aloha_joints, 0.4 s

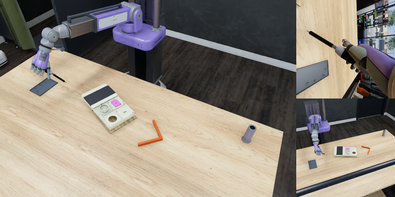R joints 10 99 155 2 -58 -56, 792 -141 161, 18 -51 -84, 83 53 -15, 0, tips 65 96 78, 21 46 87, 5 37 82, -11 36 79, -28 40 75. Torso joints 520. Base. Camera 1409 915 1021, -62 -34 -71, -49 87 1
[0.173, 1.719, 0.155, 0.026, -1.006, -0.977, 0.00, 0.065, 0.096, 0.078, 0.021, 0.046, 0.087, 0.005, 0.037, 0.082, -0.011, 0.036, 0.079, -0.028, 0.040, 0.075, 0.520, 0.000, 0.000, 0.000]

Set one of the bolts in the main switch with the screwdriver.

[0.002, 1.732, 0.129, -0.160, -0.907, -0.927, 0.00, 0.064, 0.096, 0.080, 0.022, 0.045, 0.084, 0.005, 0.036, 0.077, -0.011, 0.035, 0.075, -0.028, 0.040, 0.073, 0.520, 0.000, 0.000, 0.000]
